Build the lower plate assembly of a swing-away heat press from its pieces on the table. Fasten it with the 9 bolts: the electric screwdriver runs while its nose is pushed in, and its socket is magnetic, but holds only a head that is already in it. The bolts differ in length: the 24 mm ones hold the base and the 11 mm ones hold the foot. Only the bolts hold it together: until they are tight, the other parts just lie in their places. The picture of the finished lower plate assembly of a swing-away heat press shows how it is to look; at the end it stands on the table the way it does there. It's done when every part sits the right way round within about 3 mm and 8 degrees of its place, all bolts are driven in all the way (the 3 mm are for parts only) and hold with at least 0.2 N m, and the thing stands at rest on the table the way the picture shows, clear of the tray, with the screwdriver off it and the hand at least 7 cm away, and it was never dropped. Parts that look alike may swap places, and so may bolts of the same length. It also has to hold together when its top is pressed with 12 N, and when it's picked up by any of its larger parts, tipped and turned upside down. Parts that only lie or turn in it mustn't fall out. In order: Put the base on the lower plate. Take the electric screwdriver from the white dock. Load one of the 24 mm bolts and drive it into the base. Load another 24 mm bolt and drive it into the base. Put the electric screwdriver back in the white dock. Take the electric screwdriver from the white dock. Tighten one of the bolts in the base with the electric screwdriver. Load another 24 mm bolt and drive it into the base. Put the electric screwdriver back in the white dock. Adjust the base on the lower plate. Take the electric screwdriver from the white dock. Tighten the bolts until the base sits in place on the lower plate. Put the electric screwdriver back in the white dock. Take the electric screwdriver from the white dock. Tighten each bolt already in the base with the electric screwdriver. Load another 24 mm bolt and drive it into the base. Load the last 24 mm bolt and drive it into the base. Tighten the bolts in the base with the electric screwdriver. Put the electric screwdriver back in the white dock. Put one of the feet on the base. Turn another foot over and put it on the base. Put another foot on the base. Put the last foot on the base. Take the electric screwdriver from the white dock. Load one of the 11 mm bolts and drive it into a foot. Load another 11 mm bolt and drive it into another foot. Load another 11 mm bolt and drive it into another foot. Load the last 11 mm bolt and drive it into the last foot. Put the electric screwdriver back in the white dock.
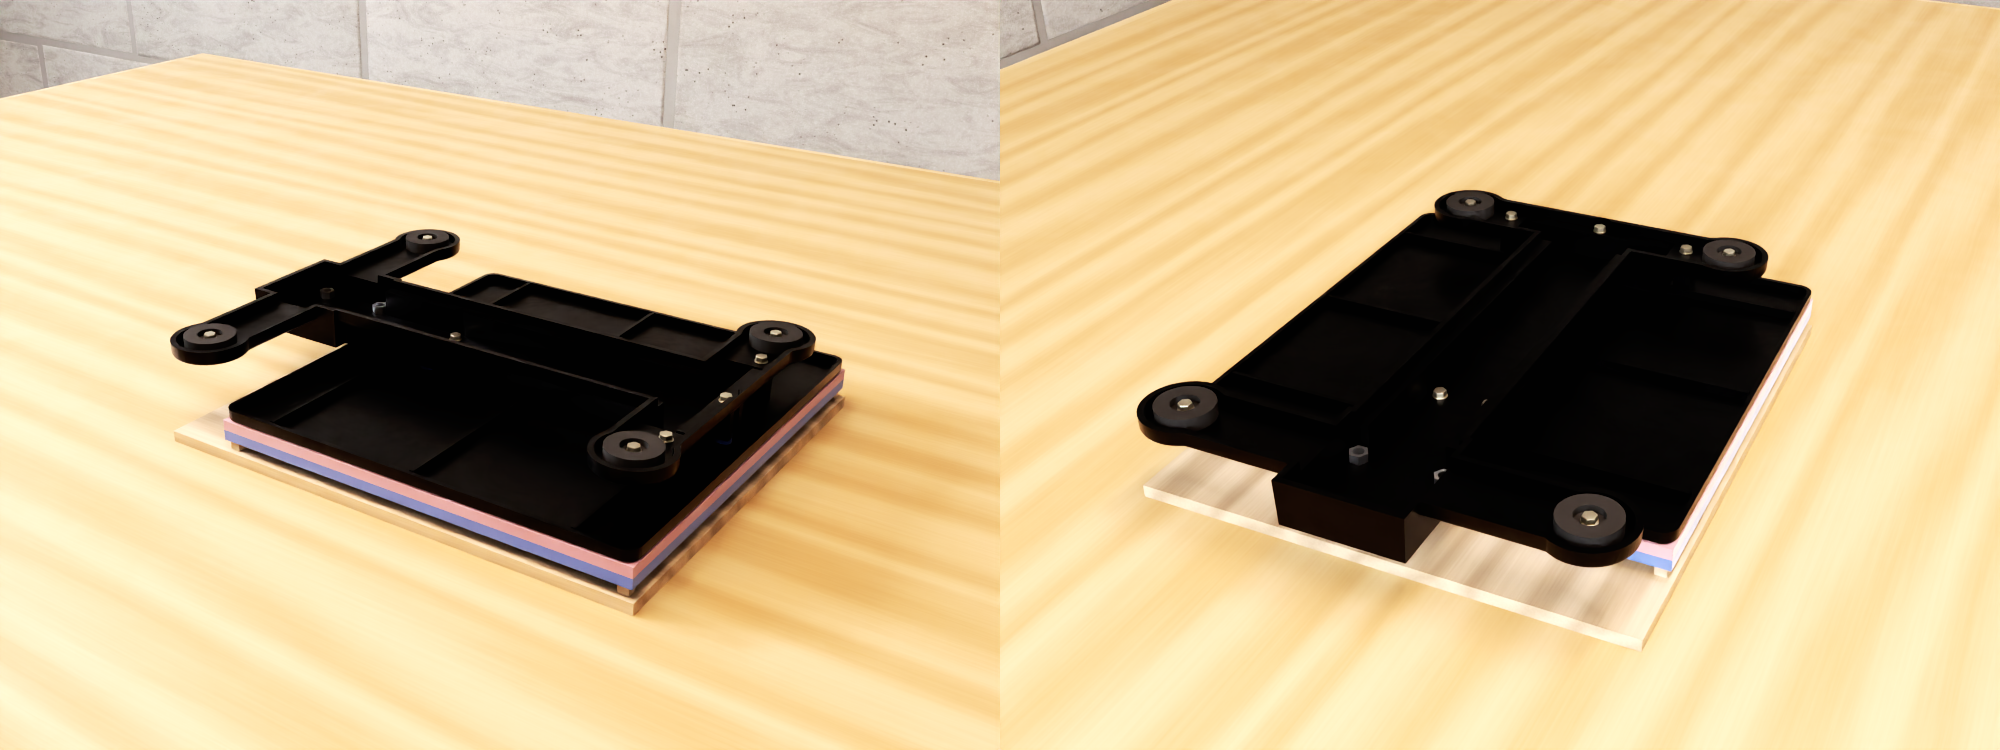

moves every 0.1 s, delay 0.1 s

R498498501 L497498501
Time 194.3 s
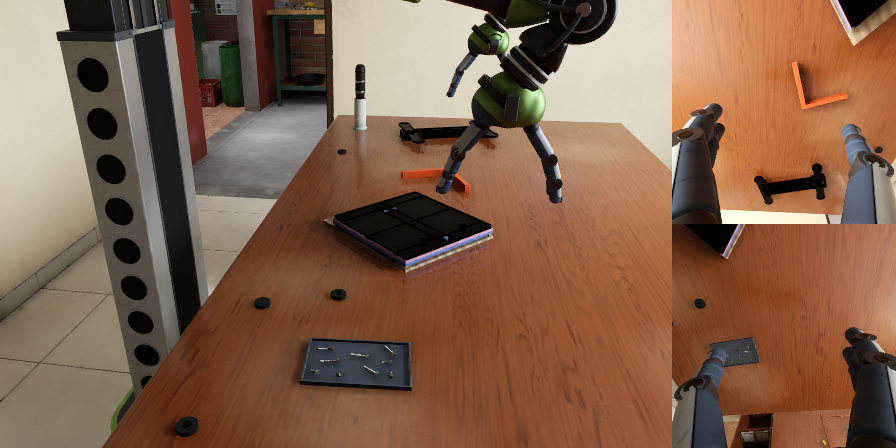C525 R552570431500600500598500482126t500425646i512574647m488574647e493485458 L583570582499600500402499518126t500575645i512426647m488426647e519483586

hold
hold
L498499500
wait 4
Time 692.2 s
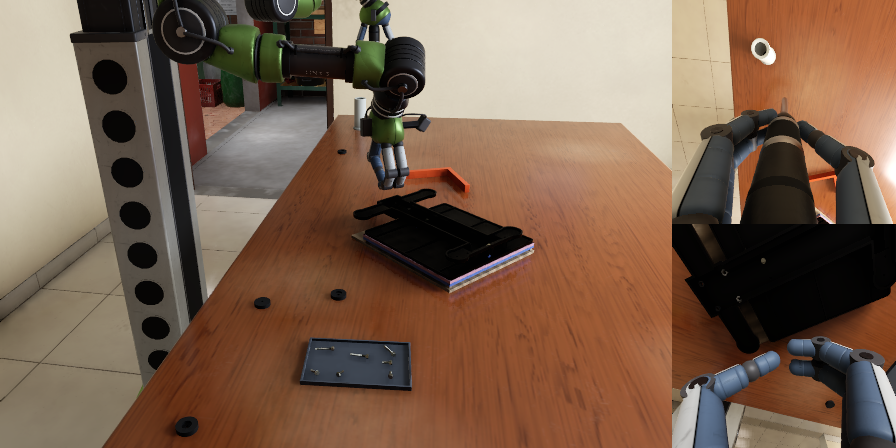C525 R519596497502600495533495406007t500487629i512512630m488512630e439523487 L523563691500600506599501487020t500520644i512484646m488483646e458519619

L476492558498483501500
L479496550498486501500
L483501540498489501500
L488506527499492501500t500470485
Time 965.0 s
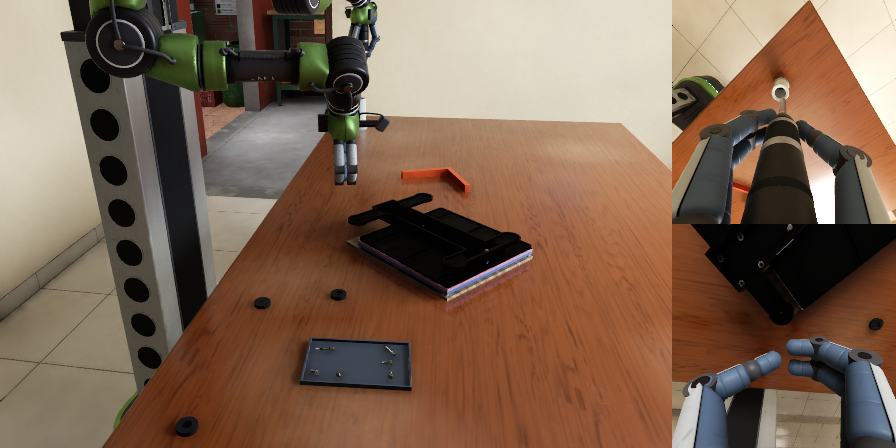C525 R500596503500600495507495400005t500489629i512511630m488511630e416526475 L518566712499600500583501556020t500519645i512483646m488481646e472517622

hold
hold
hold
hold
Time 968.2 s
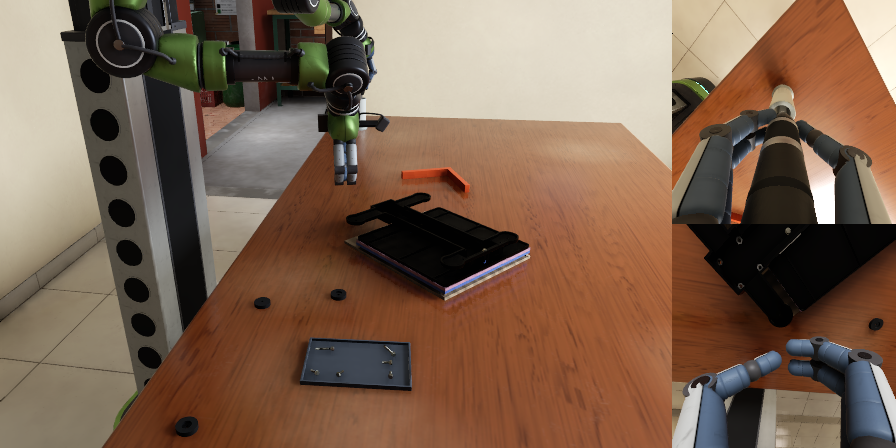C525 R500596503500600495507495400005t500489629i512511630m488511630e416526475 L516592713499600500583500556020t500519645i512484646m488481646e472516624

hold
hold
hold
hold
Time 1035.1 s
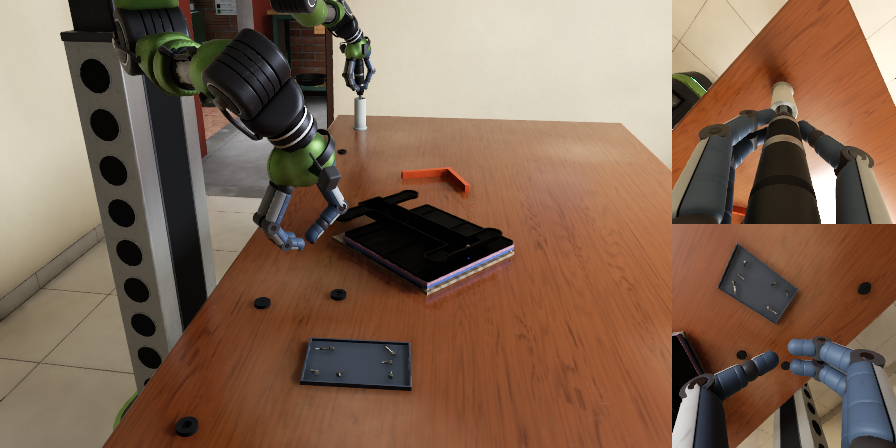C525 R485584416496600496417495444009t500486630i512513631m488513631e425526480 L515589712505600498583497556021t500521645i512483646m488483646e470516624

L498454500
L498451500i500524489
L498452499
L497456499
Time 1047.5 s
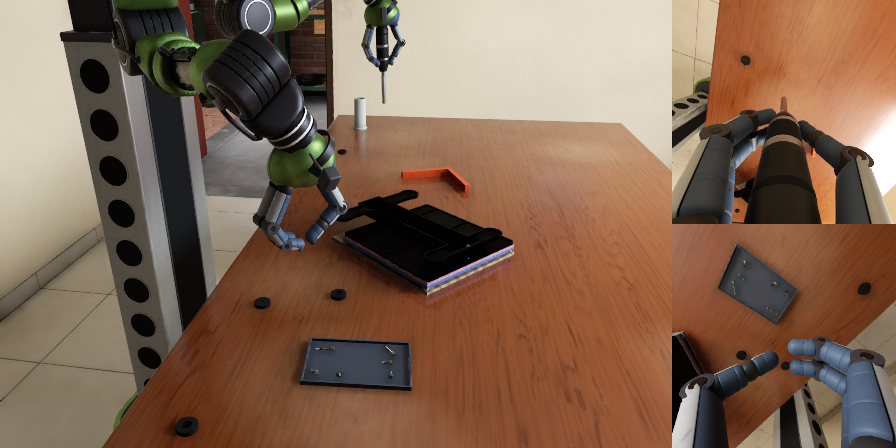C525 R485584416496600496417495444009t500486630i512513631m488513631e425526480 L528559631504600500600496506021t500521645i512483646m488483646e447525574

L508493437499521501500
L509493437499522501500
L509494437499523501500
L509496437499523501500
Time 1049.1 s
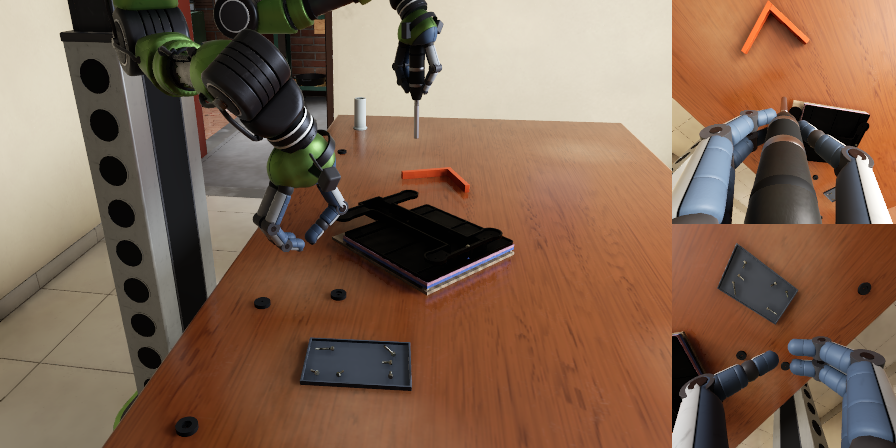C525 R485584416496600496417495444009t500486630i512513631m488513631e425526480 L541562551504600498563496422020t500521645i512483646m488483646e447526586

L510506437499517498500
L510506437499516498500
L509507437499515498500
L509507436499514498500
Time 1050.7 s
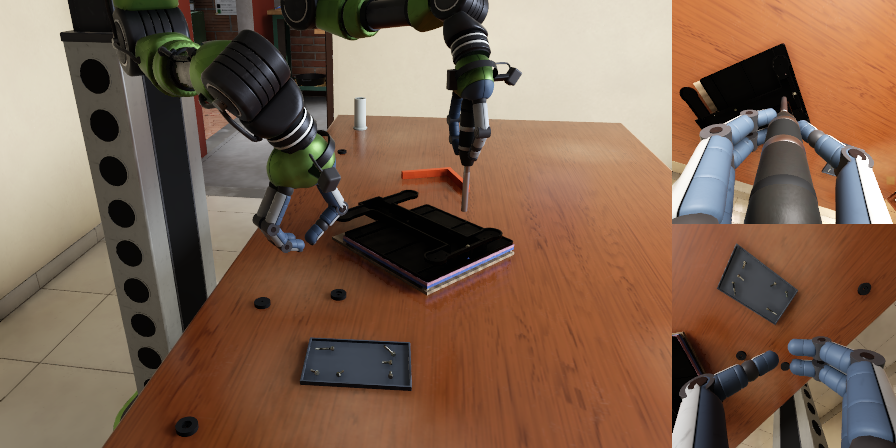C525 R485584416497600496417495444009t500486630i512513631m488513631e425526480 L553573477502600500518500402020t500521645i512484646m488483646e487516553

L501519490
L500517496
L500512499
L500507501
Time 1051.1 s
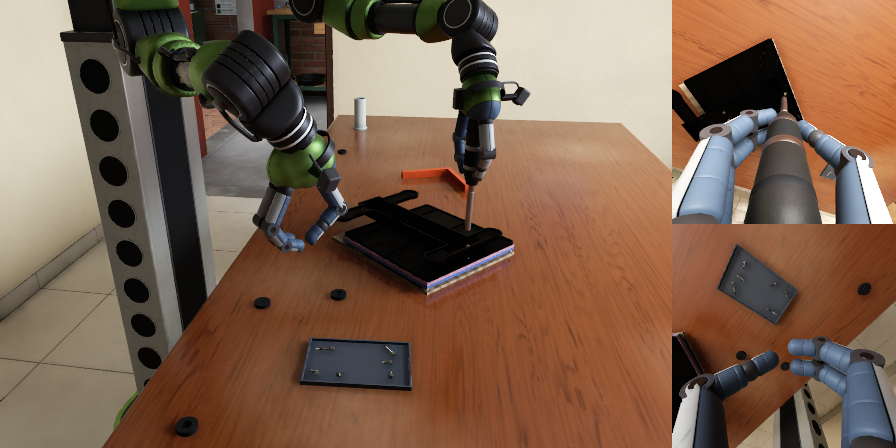C525 R485584416497600496417495444009t500486630i512513631m488513631e425526480 L554580473501600501516501401020t500521645i512484646m488483646e490514550

L499503501
hold
hold
hold
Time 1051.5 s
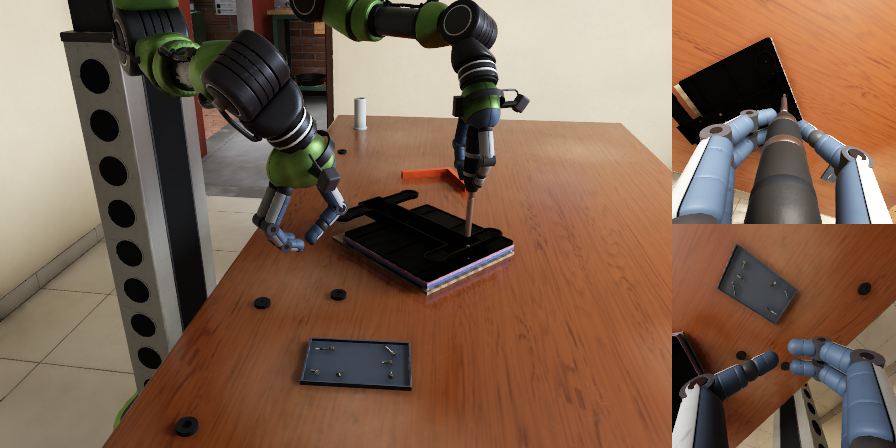C525 R485584416497600496417495444009t500486630i512513631m488513631e425526480 L554581472501600501516501401020t500521645i512484646m488483646e490514550

hold
hold
hold
hold
hold
hold
hold
hold
hold
hold
hold
hold
hold
hold
hold
Lm500524489
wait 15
Li500523489
hold
hold
hold
L500500501
L500502501
L500504501
L500505501
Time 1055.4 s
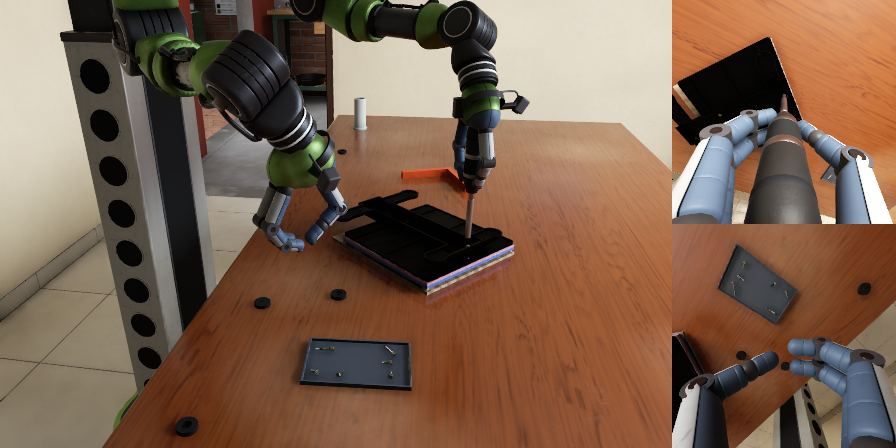C525 R485584416497600496417495444009t500486630i512513631m488513631e425526480 L554582472501600501516501401020t500521645i512484646m488483646e490514550

L500506502
L500506502
L500506501
L500505501
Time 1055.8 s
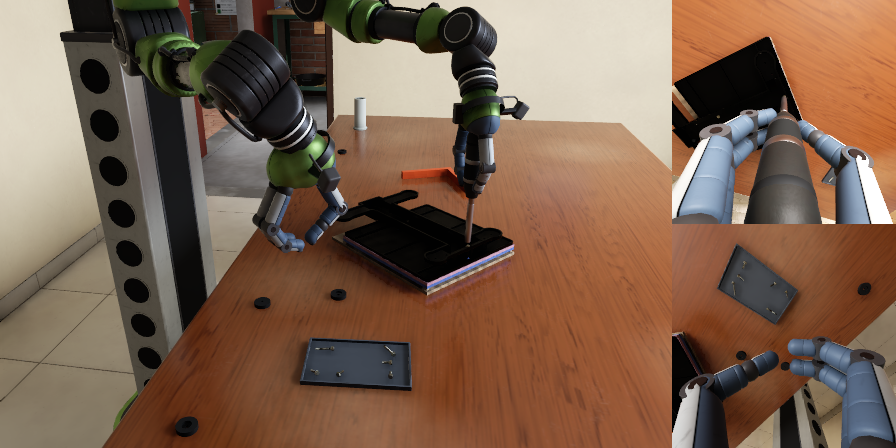C525 R485584416497600496417495444009t500486630i512513631m488513631e425526480 L554585473501600501516501401020t500521645i512484646m488483646e490514550

L499504501
L499502501
L499502501
L499502501
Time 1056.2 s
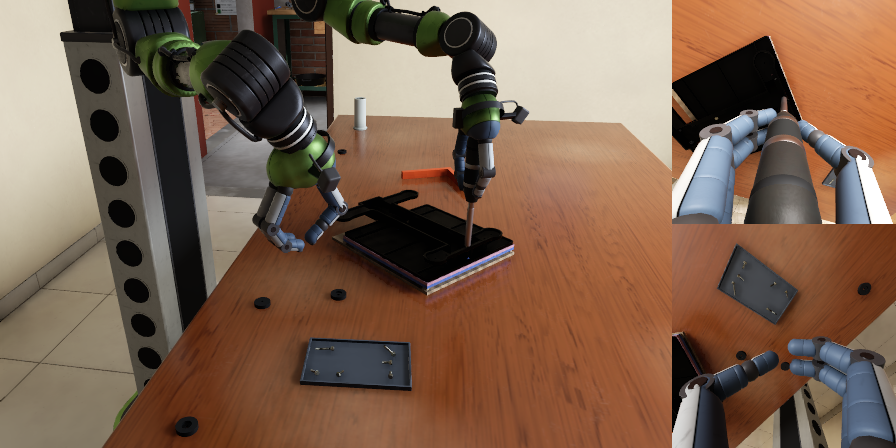C525 R485584416497600496417495444009t500486630i512513631m488513631e425526480 L554586472501600501516501401020t500520645i512483646m488483646e491514550

L499503501
L499498501
hold
hold
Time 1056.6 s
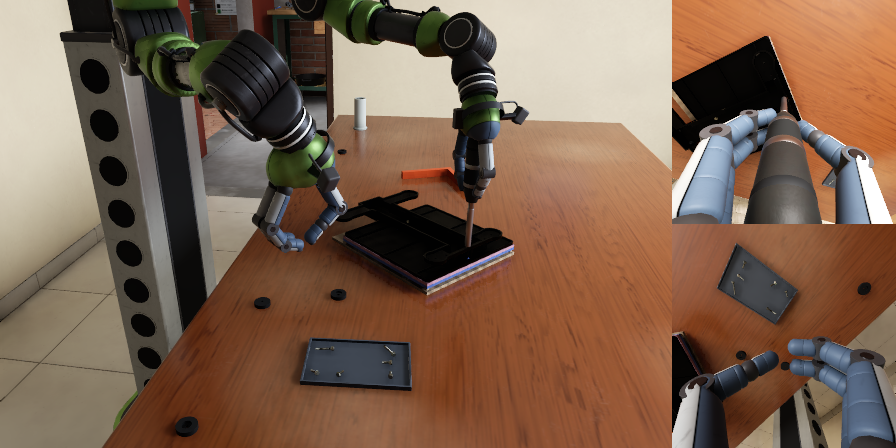C525 R485584416497600496417495444009t500486630i512513631m488513631e425526480 L554586472501600501516501401020t500520645i512484646m488483646e491513549

hold
hold
hold
hold
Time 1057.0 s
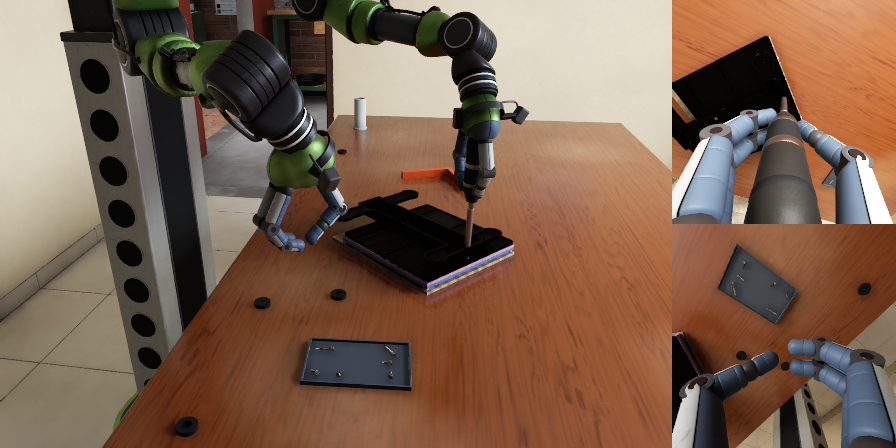C525 R485584416497600496417495444009t500486630i512513631m488513631e425526480 L554586472501600501516501401020t500520645i512484646m488483646e490514550

hold
hold
hold
hold
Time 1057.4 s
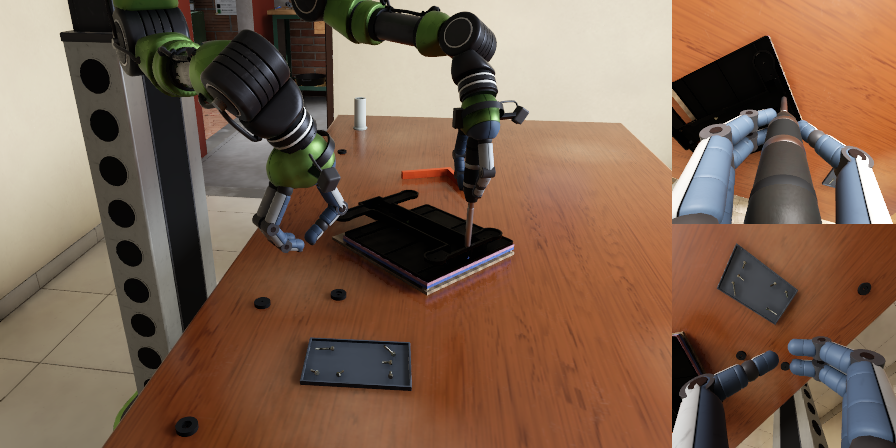C525 R485584416497600496417495444009t500486630i512513631m488513631e425526480 L554586472501600501516501401020t500520645i512484646m488483646e490514550

hold
hold
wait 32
L499500502
L499502502
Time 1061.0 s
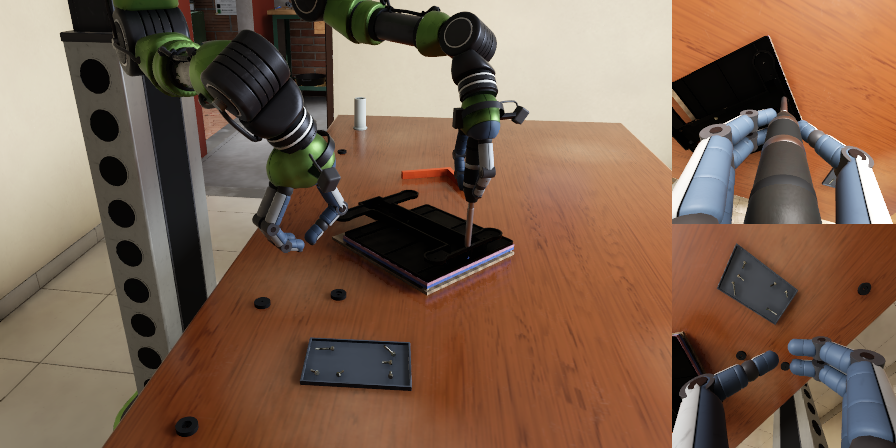C525 R485584416497600496417495444009t500486630i512513631m488513631e425526480 L554586472501600501516501401020t500520645i512484646m488483646e490514550

L499504502
L499506502
hold
L499503502
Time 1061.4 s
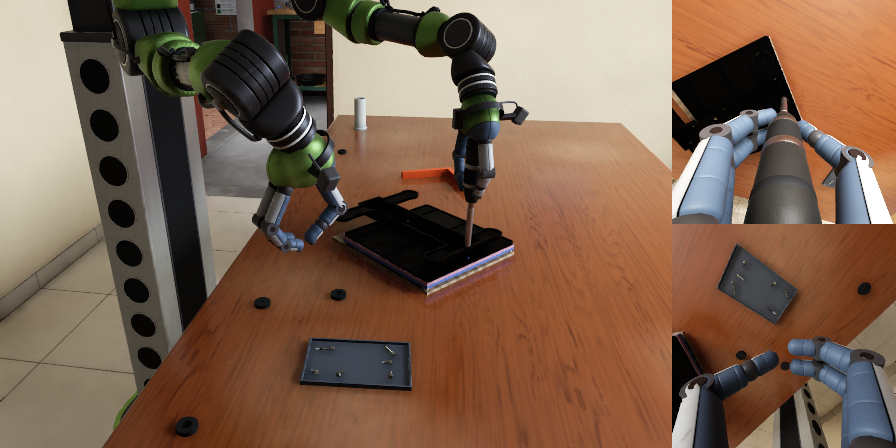C525 R485584416497600496417495444009t500486630i512513631m488513631e425526480 L554586472501600501516501401020t500520645i512484646m488483646e491513549

L499503502
hold
hold
L498503502
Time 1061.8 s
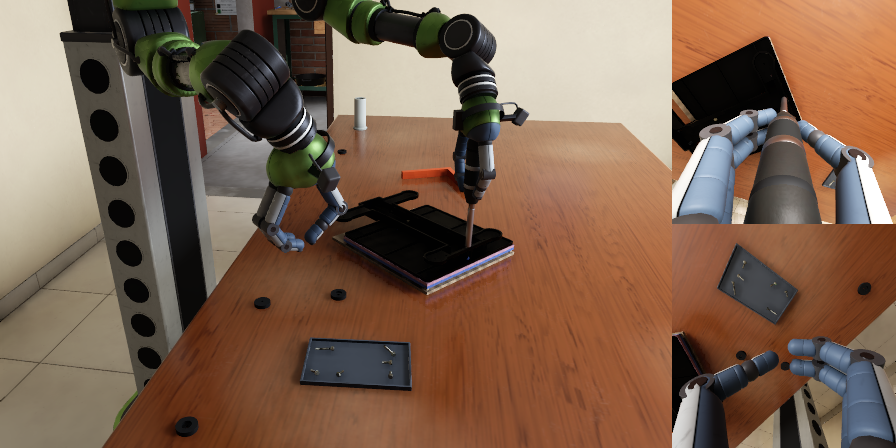C525 R485584416497600496417495444009t500486630i512513631m488513631e425526480 L554587472501600501516501401020t500520645i512484646m488483646e491513549

L498503502
hold
hold
hold
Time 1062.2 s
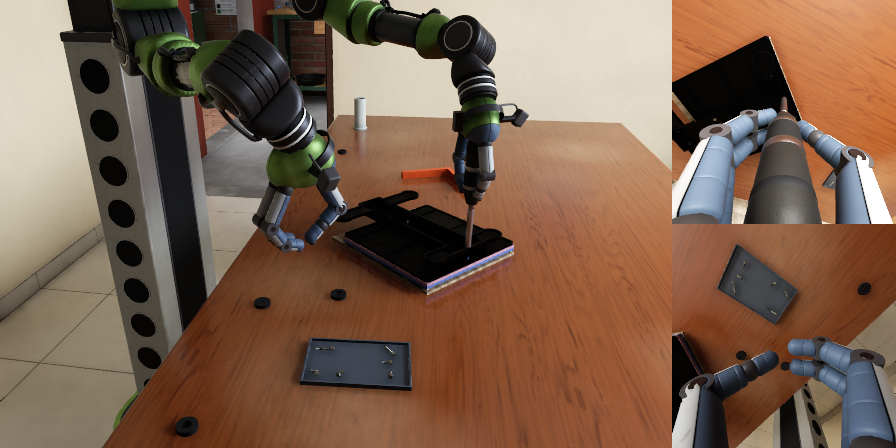C525 R485584416497600496417495444009t500486630i512513631m488513631e425526480 L554587472501600501516501401020t500520645i512484646m488483646e491513549

hold
hold
hold
hold
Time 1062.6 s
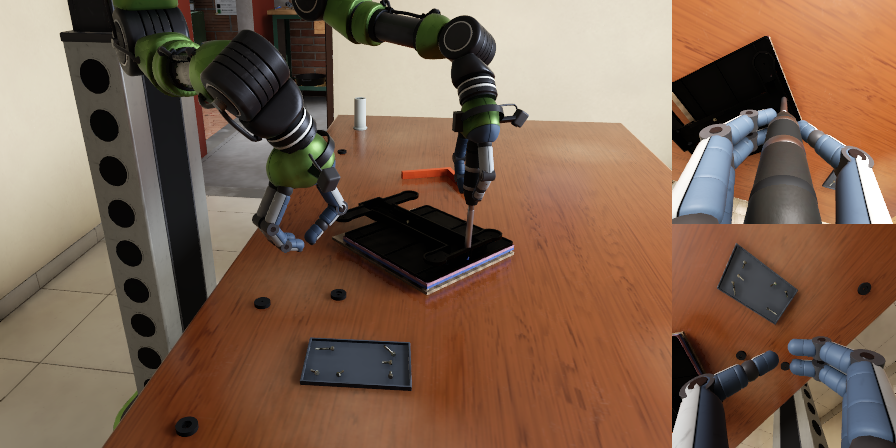C525 R485584416497600496417495444009t500486630i512513631m488513631e425526480 L554587472501600501516501401020t500520645i512484646m488483646e491513549

hold
hold
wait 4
L498503502
L498504502
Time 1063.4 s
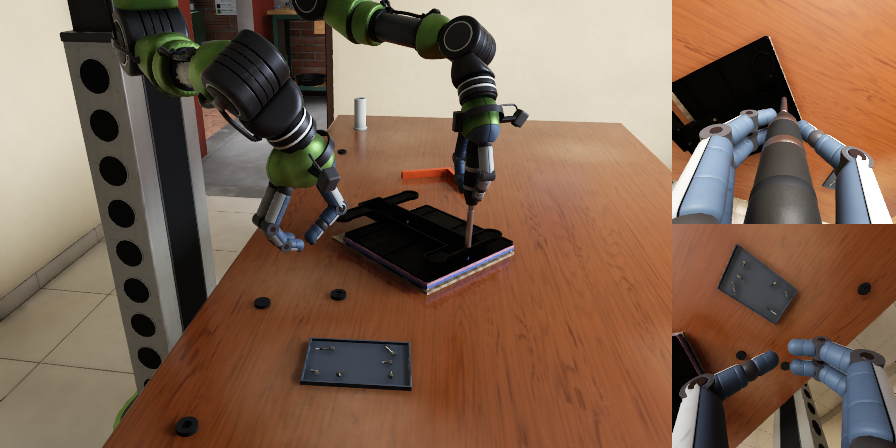C525 R485584416497600496417495444009t500486630i512513631m488513631e425526480 L554587472501600501516501401020t500520645i512484646m488483646e491513549

hold
hold
hold
L498504502
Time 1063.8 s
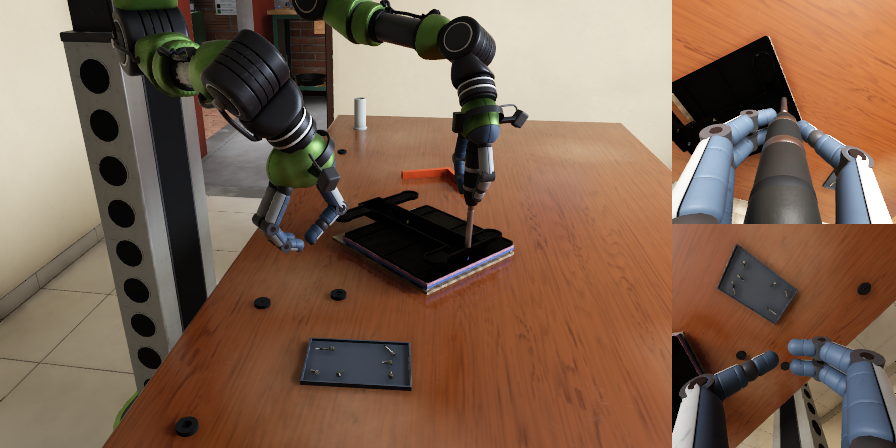C525 R485584416497600496417495444009t500486630i512513631m488513631e425526480 L554588472501600501516501401020t500520645i512484646m488483646e491513549

hold
hold
hold
hold
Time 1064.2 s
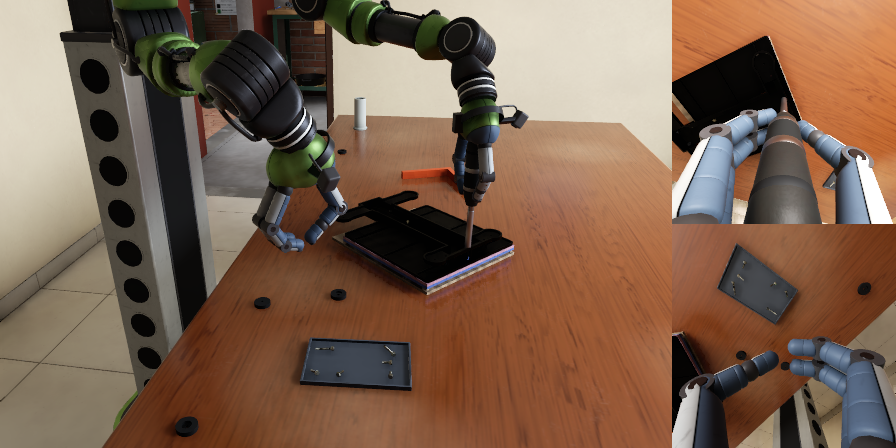C525 R485584416497600496417495444009t500486630i512513631m488513631e425526480 L554588472501600501516501401020t500520645i512484646m488483646e491513549

hold
hold
hold
hold
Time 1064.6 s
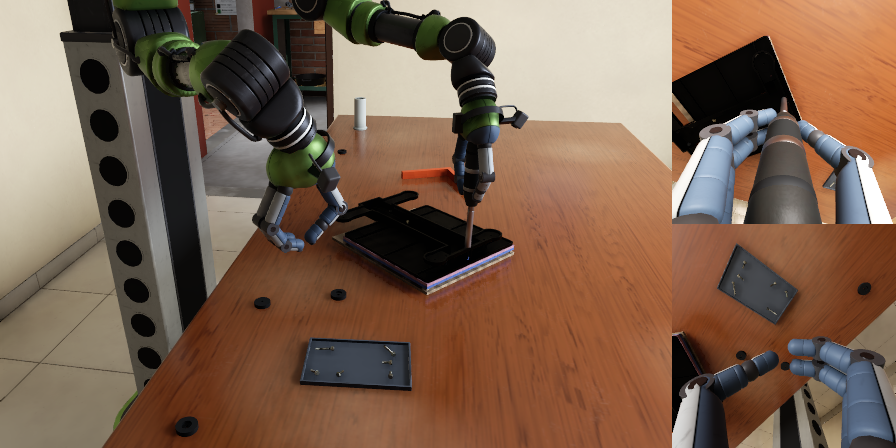C525 R485584416497600496417495444009t500486630i512513631m488513631e425526480 L554588472501600501516501401020t500520645i512484646m488483646e491513549

hold
hold
hold
hold
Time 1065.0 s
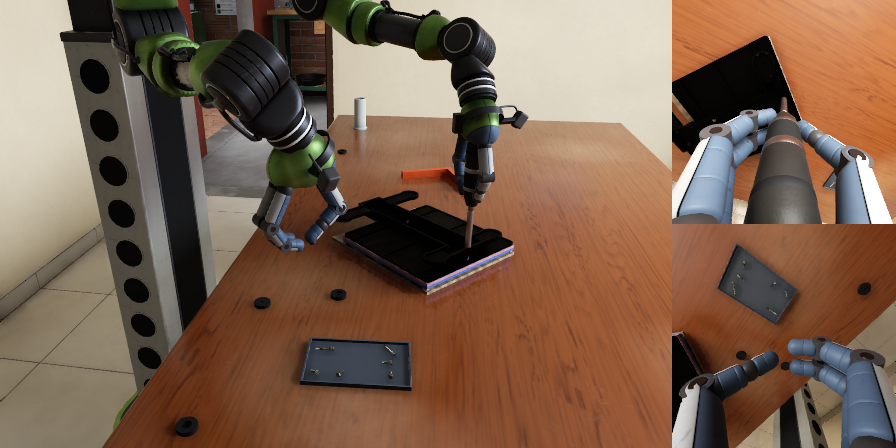C525 R485584416497600496417495444009t500486630i512513631m488513631e425526480 L554588472501600501516501401020t500520645i512483646m488483646e491513549

hold
L498504502
hold
hold
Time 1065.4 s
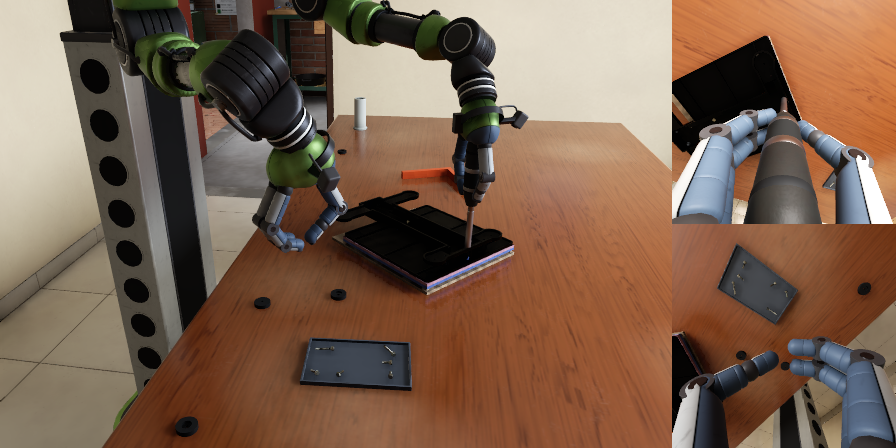C525 R485584416497600496417495444009t500486630i512513631m488513631e425526480 L554588472501600501516501401020t500520645i512483646m488483646e491513549

hold
L498504502
hold
hold
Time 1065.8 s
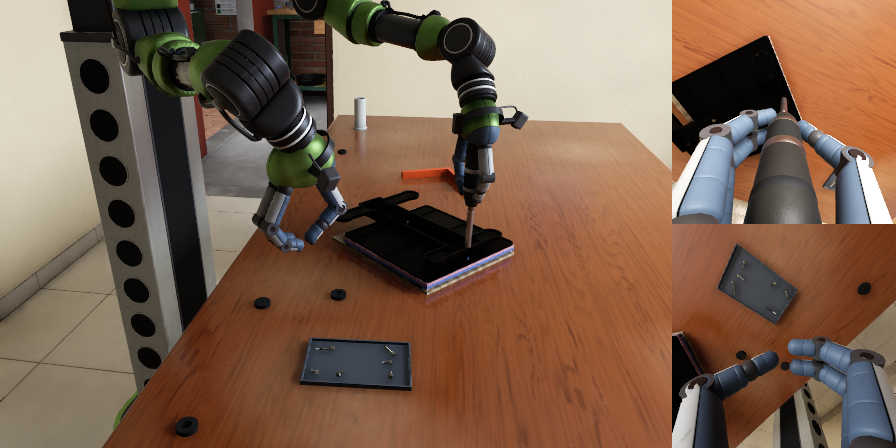C525 R485584416497600496417495444009t500486630i512513631m488513631e425526480 L554588472501600501516501401020t500520645i512483646m488483646e491513549

hold
hold
hold
hold
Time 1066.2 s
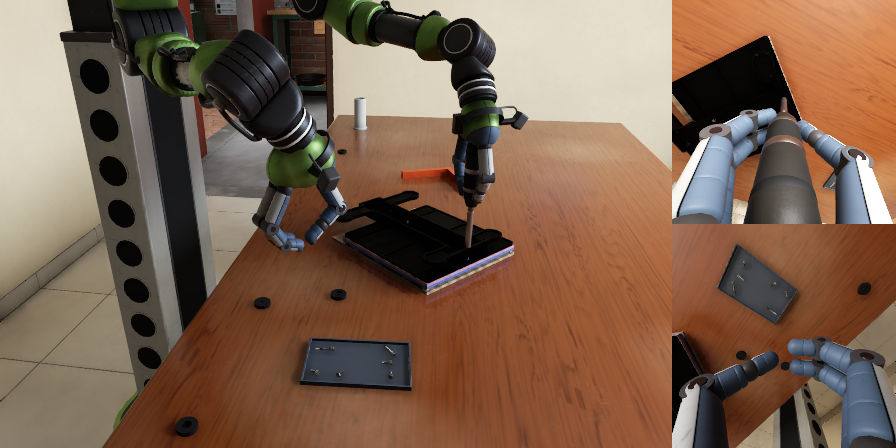C525 R485584416497600496417495444009t500486630i512513631m488513631e425526480 L554588472501600501516501401020t500520645i512483646m488483646e491513549

hold
hold
hold
hold
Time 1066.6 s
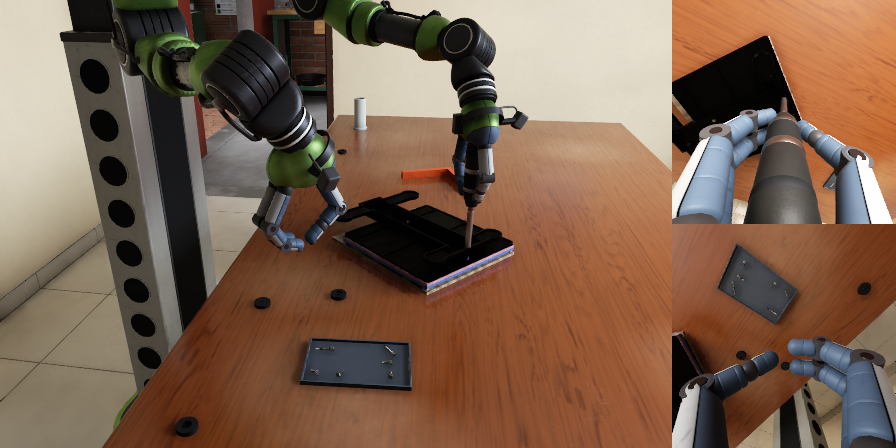C525 R485584416497600496417495444009t500486630i512513631m488513631e425526480 L554588472501600501516501401020t500520645i512483646m488483646e491513549

hold
hold
hold
hold
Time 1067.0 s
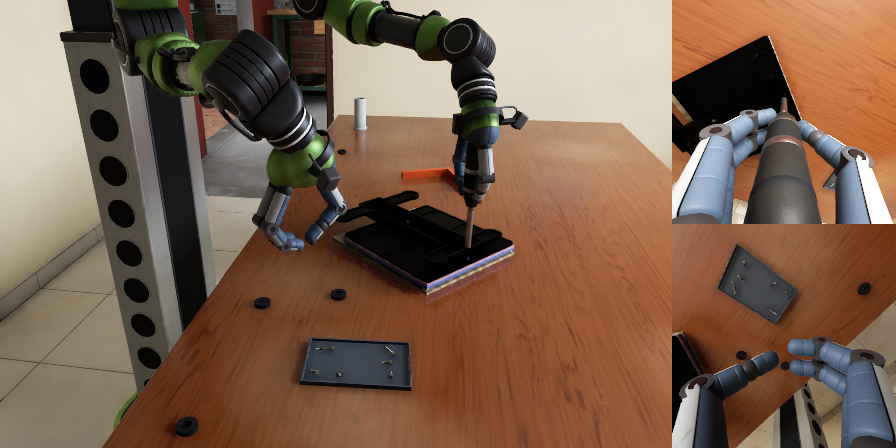C525 R485584416497600496417495444009t500486630i512513631m488513631e425526480 L554588472501600501516501401020t500520645i512483646m488483646e491513549

hold
hold
hold
hold
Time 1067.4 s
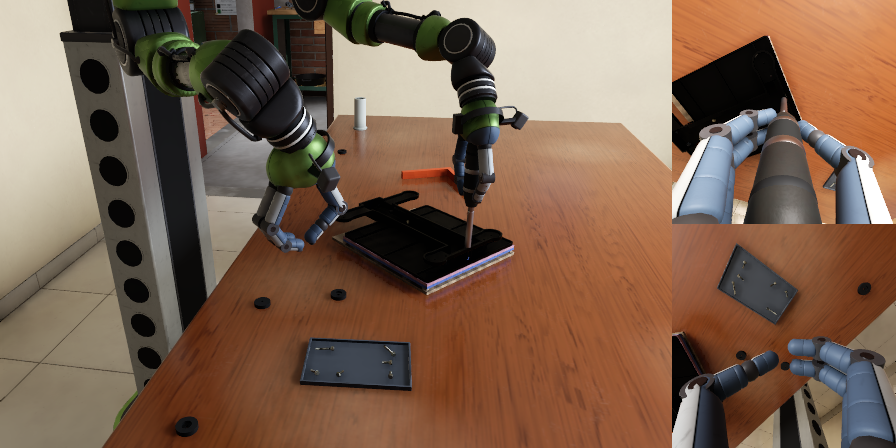C525 R485584416497600496417495444009t500486630i512513631m488513631e425526480 L554588472501600501516501401020t500520645i512483646m488483646e491513549

hold
hold
hold
L498503502
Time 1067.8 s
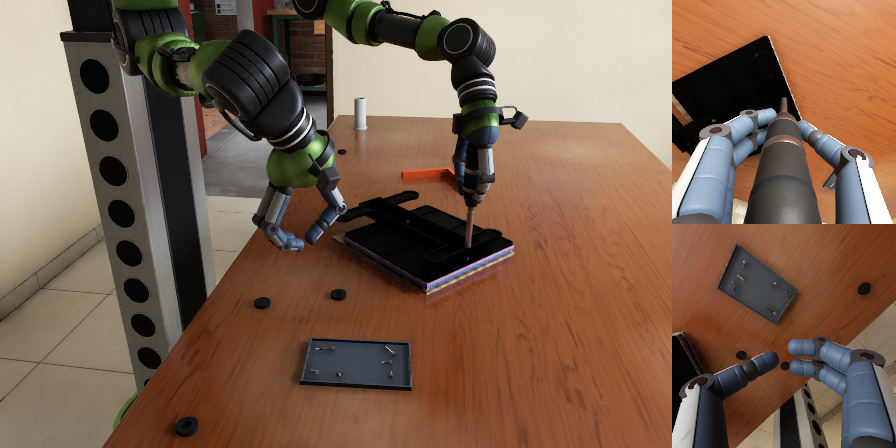C525 R485584416497600496417495444009t500486630i512513631m488513631e425526480 L554588472501600501516501401020t500520645i512483646m488483646e491513549

L498502502
L498498502
L498494502
L499487501
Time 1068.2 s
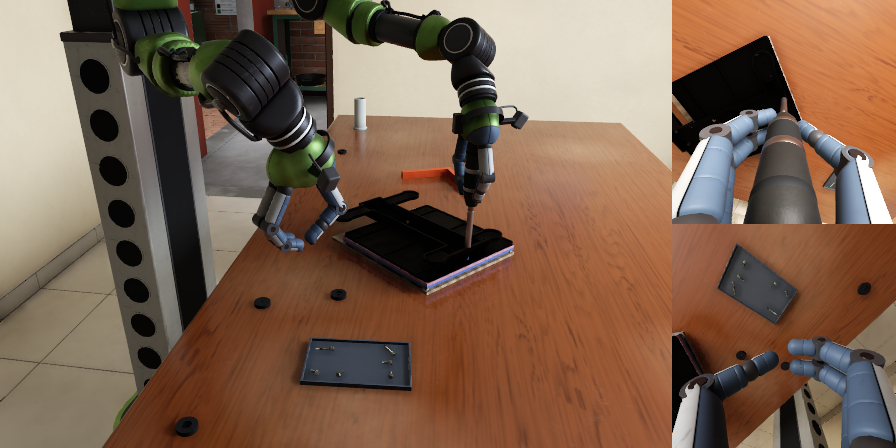C525 R485584416497600496417495444009t500486630i512513631m488513631e425526480 L554588472501600501516501401020t500520645i512483646m488483646e491513549

L499479501
L499473501
L499474501
L499482502
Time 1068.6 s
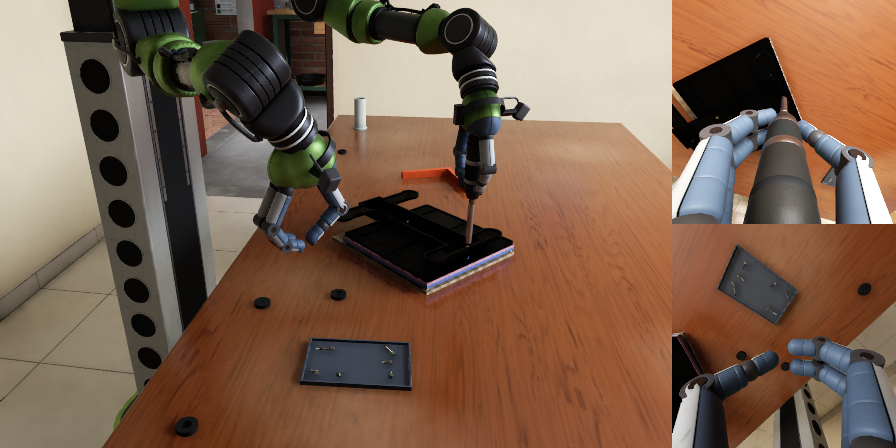C525 R485584416497600496417495444009t500486630i512513631m488513631e425526480 L554582472501600501516500401020t500520645i512484646m488483646e490514550

hold
hold
L500497501
hold
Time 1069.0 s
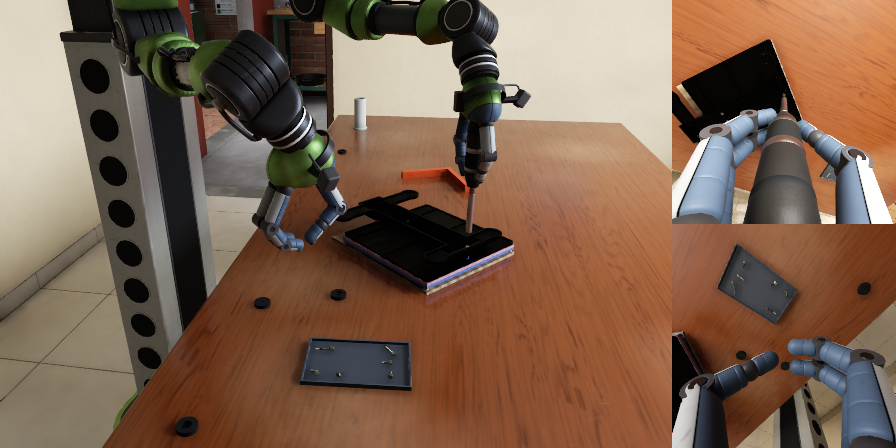C525 R485584416497600496417495444009t500486630i512513631m488513631e425526480 L554579473501600501516501401020t500520645i512484646m488483646e490514550

hold
hold
hold
hold
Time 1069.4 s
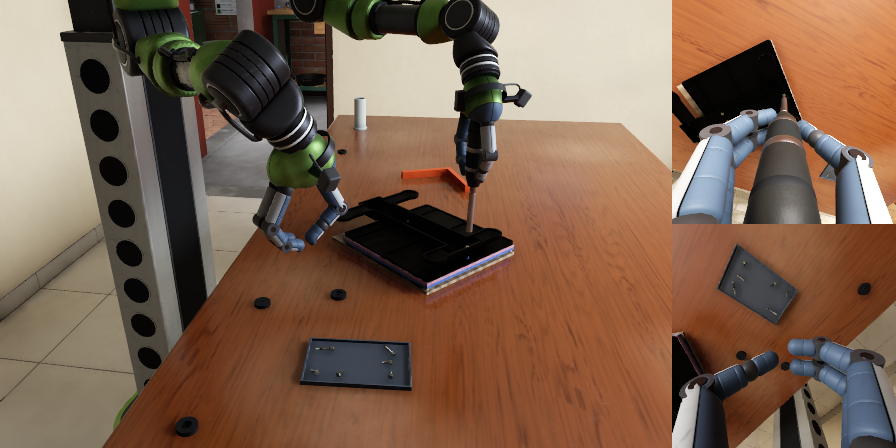C525 R485584416497600496417495444009t500486630i512513631m488513631e425526480 L554579473501600501516501401020t500520645i512484646m488483646e490514550

hold
hold
L499498501
hold
